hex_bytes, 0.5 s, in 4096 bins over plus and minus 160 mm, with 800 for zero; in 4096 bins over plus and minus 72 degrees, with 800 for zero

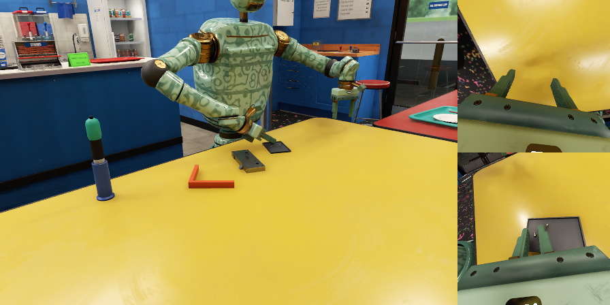R 153 386 1177, 78 54 32, 38 0 -92, 19. L 502 352 1393, 0 100 1, -96 0 -28, 74. Base. Camera 411, -1 35 94, 100 3 0

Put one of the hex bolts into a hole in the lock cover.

79880D837800800800E2B800800800800800800545800800800
